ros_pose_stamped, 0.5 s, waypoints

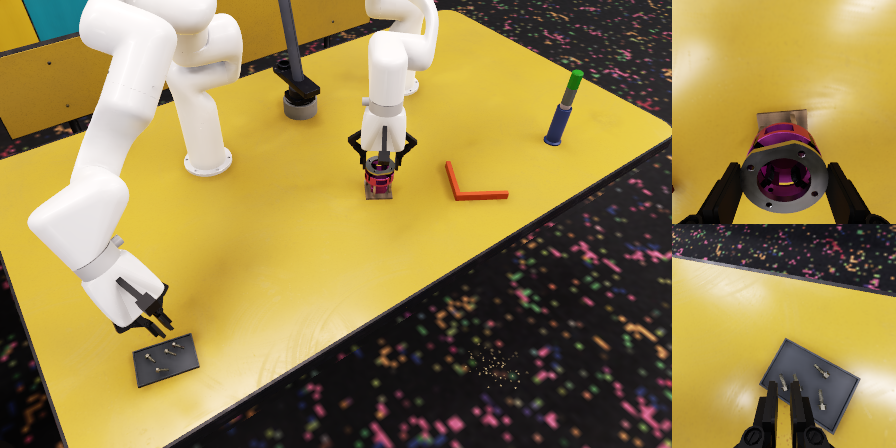R 533 -641 853, 42 27 -86, 29 -94 -15, 11. L 406 -25 856, 1 -1 -100, -61 -79 0, 71. Camera 1148 -681 1674, -56 40 -73, 57 82 1
right_pose: {position: {x: 0.5329, y: -0.6405, z: 0.8529}, orientation: {x: -0.957, y: -0.125, z: -0.236, w: 0.110}}
right_gripper: {position: 0.0110}
left_pose: {position: {x: 0.4060, y: -0.0247, z: 0.8563}, orientation: {x: 0.947, y: -0.322, z: 0.005, w: 0.004}}
left_gripper: {position: 0.0710}

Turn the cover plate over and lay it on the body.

right_pose: {position: {x: 0.5417, y: -0.6764, z: 0.8084}, orientation: {x: -0.949, y: -0.179, z: -0.253, w: 0.051}}
left_pose: {position: {x: 0.4061, y: -0.0247, z: 0.8566}, orientation: {x: 0.947, y: -0.322, z: 0.004, w: 0.004}}
left_gripper: {position: 0.0617}
